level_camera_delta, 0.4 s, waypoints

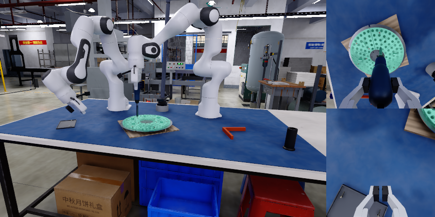R -481 299 1080, 42 82 40, 70 -1 -72, 5. L -153 147 1086, 0 100 -1, -3 1 100, 36. Camera 380, 0 24 97, 100 -1 0

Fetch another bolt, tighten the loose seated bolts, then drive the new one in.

R430514546463466529502 L500500500500500500491
